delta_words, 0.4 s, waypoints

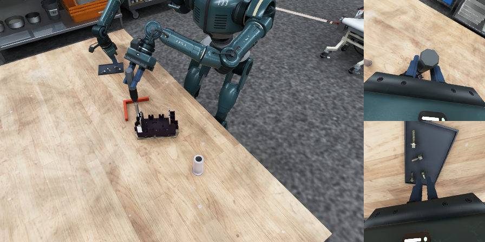R -397 851 1230, 17 98 12, -58 0 82, 13. L -197 594 726, -43 70 -57, -79 0 61, 29. Base. Camera 1654, 0 75 67, 100 0 0

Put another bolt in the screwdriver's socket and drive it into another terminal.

R right 2 down 12 L down 14 away 2 tipaway 1 close 29 B500500500
